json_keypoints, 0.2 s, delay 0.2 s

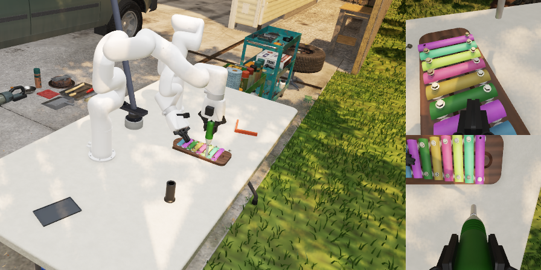R 502 -113 222, 0 1 -100, 100 3 0, 35. L 330 -2 49, 79 -26 -56, -31 -95 1, 0. Camera 1058 -1475 1010, -35 80 -49, 88 46 12
{"right": {"points": [502.0, -114.6, 341.9, 474.1, -114.2, 221.9, 529.3, -112.2, 221.8]}, "left": {"points": [235.4, 28.6, 115.6, 327.0, -11.7, 48.7, 333.2, 7.3, 48.6]}}

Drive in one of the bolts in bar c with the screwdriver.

{"right": {"points": [485.1, -190.8, 352.1, 461.8, -190.3, 232.2, 507.4, -188.7, 232.0]}, "left": {"points": [235.9, 29.4, 111.6, 326.9, -11.1, 43.8, 333.3, 9.0, 43.7]}}
